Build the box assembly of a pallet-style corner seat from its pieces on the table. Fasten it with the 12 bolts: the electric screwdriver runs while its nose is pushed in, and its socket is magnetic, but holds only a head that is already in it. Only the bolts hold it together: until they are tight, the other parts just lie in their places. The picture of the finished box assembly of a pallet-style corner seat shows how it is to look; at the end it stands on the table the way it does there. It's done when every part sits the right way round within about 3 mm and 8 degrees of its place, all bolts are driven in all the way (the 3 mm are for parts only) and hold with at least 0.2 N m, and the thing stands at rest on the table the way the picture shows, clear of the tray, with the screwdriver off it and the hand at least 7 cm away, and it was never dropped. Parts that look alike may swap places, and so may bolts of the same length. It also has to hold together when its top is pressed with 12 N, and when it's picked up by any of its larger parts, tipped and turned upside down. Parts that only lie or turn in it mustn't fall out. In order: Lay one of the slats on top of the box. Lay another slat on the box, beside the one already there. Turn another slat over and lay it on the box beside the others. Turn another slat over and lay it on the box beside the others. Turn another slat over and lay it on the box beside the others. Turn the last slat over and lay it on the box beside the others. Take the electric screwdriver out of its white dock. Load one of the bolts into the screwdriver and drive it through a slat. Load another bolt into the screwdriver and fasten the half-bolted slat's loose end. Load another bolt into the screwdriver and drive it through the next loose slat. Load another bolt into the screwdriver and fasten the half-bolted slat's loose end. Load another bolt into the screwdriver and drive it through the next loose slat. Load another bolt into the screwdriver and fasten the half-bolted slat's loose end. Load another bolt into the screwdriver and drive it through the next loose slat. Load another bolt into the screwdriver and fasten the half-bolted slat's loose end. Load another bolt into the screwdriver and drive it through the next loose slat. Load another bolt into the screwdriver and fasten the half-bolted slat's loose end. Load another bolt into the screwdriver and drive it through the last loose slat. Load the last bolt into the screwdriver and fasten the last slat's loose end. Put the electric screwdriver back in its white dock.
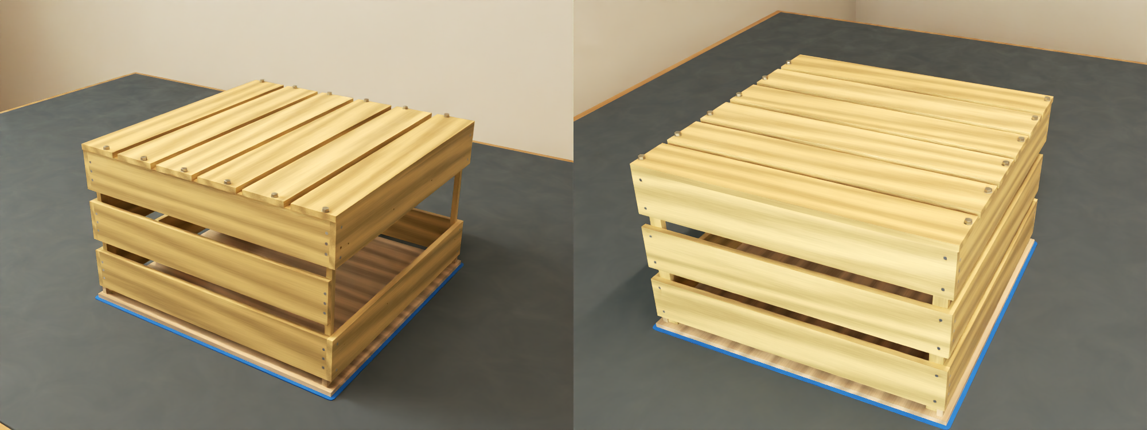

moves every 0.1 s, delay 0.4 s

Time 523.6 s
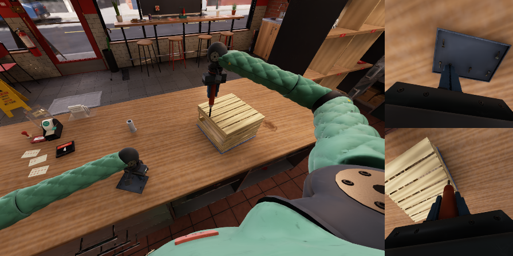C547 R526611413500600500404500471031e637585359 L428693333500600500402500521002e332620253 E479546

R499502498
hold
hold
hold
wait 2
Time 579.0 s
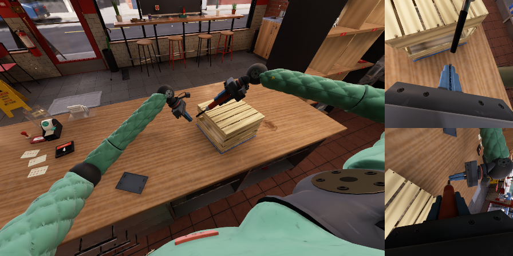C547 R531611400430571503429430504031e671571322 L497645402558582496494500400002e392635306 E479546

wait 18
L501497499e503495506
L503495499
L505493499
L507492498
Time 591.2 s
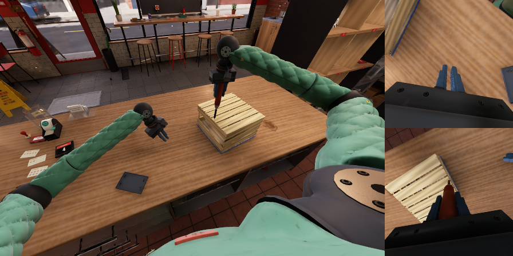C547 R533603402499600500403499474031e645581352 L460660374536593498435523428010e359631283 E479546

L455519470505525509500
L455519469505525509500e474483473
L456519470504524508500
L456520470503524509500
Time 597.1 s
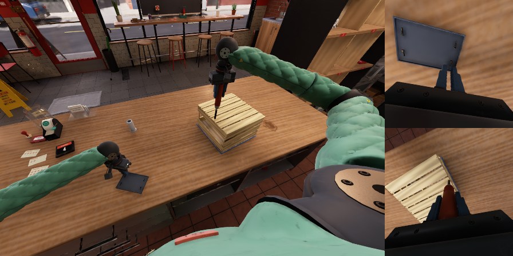C547 R533604402500600499404500474031e645580353 L406688337500600500402500519010e325613242 E479546

R499500498
R499499498
R500498497
R501498498
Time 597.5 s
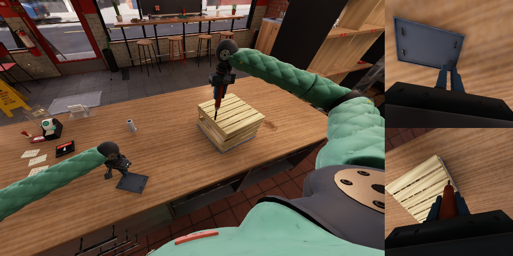C547 R533605401500600499404500474031e646581352 L406688337500600500402500519010e325613242 E479546

R501498499
R500498500
R499498500
R498498499
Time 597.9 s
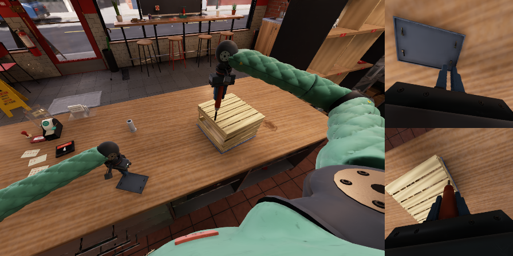C547 R533606401500600500404500474031e646581352 L406688337500600500402500519010e325613242 E479546

R498498498
R498498497
R499498497
R500498497
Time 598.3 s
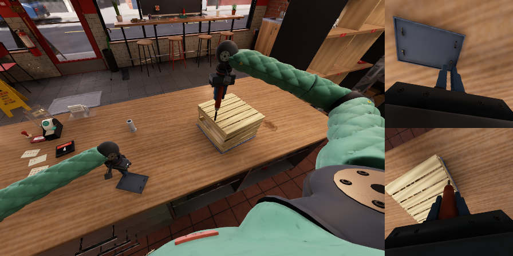C547 R533606402500600499404499474031e646581352 L406688337500600500402500519010e325613242 E479546

hold
R501498498
R501499499
R500499499
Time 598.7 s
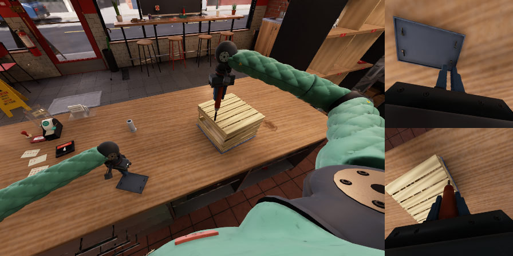C547 R533607401500600500404500474031e646581352 L406688337500600500402500519010e325613242 E479546

hold
R499498498
R499499498
hold
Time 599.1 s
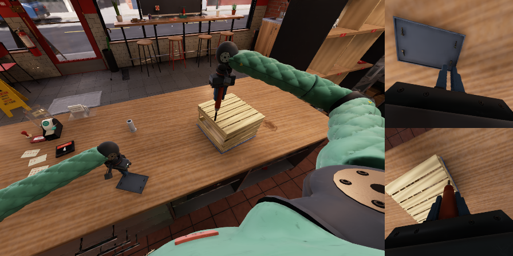C547 R533607401499600500404499474031e647581351 L406688337500600500402500519010e325613242 E479546

R499499498
hold
hold
R500498499
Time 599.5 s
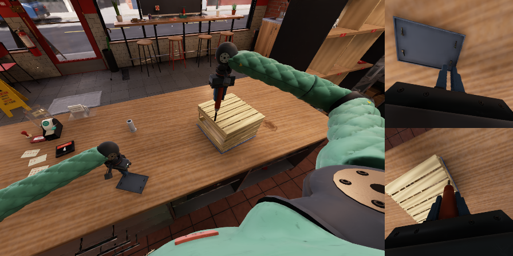C547 R533608401500600500404500474031e646581352 L406688337500600500402500519010e325613242 E479546

hold
hold
hold
hold
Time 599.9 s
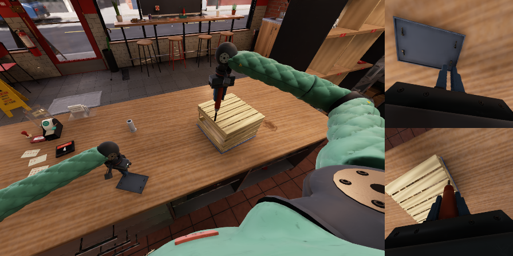C547 R533608401500600500404500474031e646581352 L406688337500600500402500519010e325613242 E479546

hold
Re491518504
hold
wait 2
R499497498
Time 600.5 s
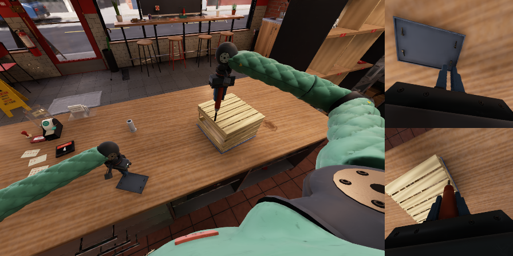C547 R533608401500600499404500474031e646581352 L406688337500600500402500519010e325613242 E479546

hold
R499498498
hold
hold
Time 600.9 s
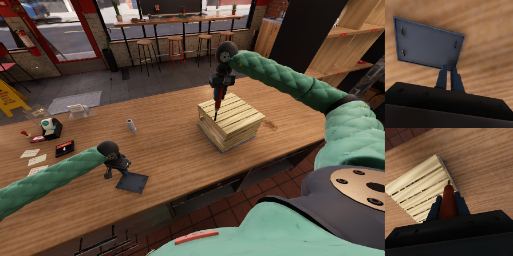C547 R533607401500600499404500474031e645584352 L406687337500600500402500519010e325613242 E479546

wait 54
R500499499 L499500499
R500500499 L500501499
R500501499 L500503499
R499502498 L500505499500501500500
L499505499
L500505499
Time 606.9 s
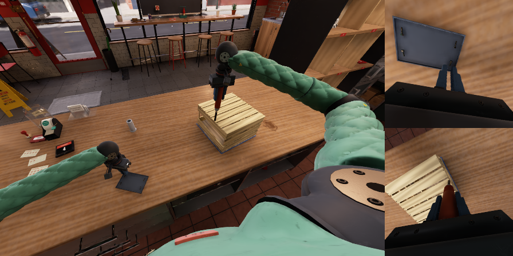C547 R533607401500600499404500474031e645584352 L406687337500600500402500519010e325613242 E479546

R500501499 L500504499
L500504499
L500503499501500500500
R499501498 L500502499
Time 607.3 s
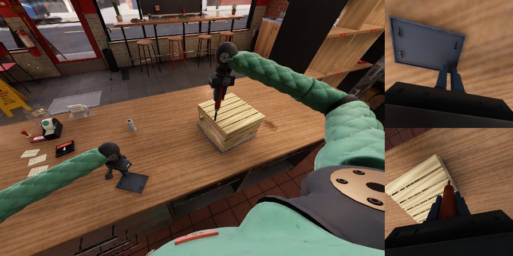C547 R533608401500600500404500474031e645585352 L406690337500600500402500520010e326614242 E479546

hold
L499500500
L500500499500500500490
L500499499
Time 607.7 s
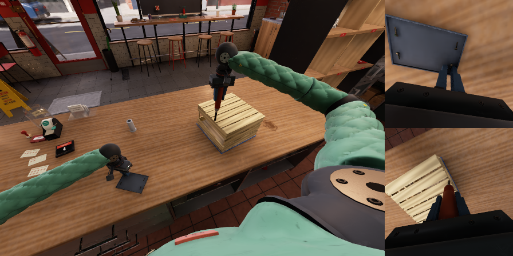C547 R533608402500600499404500474031e645585352 L406692337500600500402500520010e326615242 E479546

hold
hold
hold
R500501498
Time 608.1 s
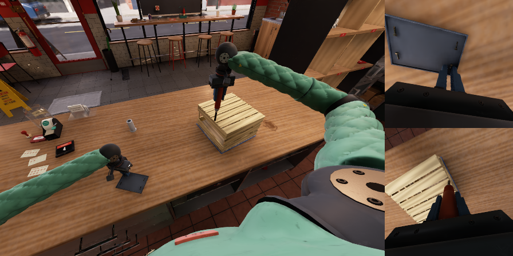C547 R533608402500600500404500474031e645585352 L406692337500600500402500520010e326615242 E479546

hold
hold
R499501499
hold
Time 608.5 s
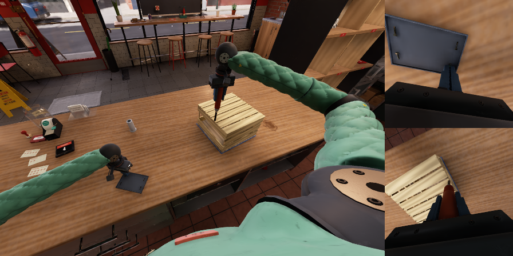C547 R533608401500600499404500474031e645585352 L406692337500600500402500520002e326615242 E479546

hold
R500501498
hold
hold
